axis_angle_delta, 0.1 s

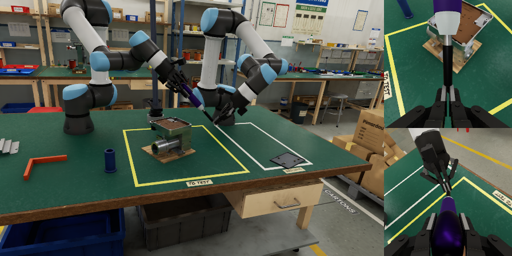R 433 39 296, 30 66 -68, 75 -61 -25, 34. L 494 173 182, -26 -57 -78, -91 42 -1, 3. Camera 1445 -292 544, -88 32 -36, 32 95 7

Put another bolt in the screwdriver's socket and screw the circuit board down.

right position: -0.1 -0.2 0.1; rotation: 0.87 -0.47 -0.12 0.3; gripper: 2.4
left position: 0.0 -0.1 0.1; rotation: -0.97 0.24 -0.03 0.4; gripper: 0.0
